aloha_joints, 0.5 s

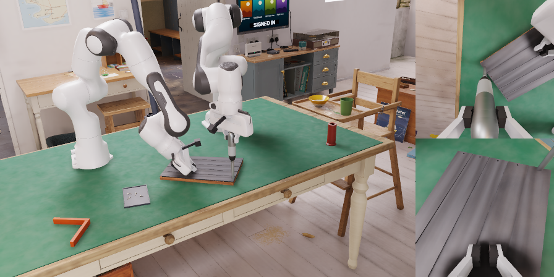R joints 22 28 16 134 134 22 18, 438 -40 34, 23 63 -75, 91 -41 -6, 12. L joints 40 23 -11 108 6 50 -54, 603 49 195, -1 1 -100, -98 -18 1, 30. Camera 1823 -744 797, -81 45 -38, 51 86 -5
[0.702, 0.404, -0.195, 1.893, 0.097, 0.870, -0.938, 0.37, 0.384, 0.482, 0.276, 2.335, 2.339, 0.389, 0.316, 0.14]

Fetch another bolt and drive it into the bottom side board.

[0.706, 0.406, -0.197, 1.904, 0.091, 0.848, -0.934, 0.00, 0.383, 0.489, 0.276, 2.332, 2.337, 0.390, 0.316, 0.15]
